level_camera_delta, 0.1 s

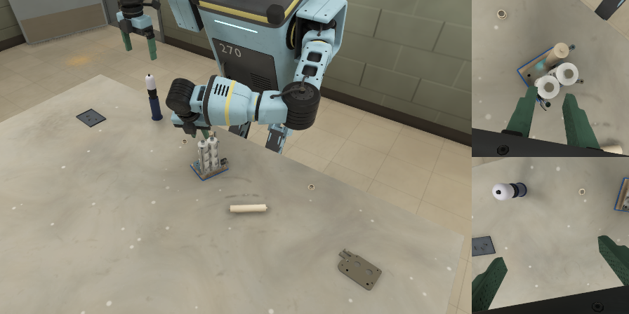R -320 493 1067, 0 100 0, 81 0 -58, 110. L -114 665 835, 14 92 37, 97 -6 -22, 32. Base. Camera 853, 0 67 74, 100 0 0

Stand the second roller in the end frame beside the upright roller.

R500500500 L503500506483493504500 B500500500
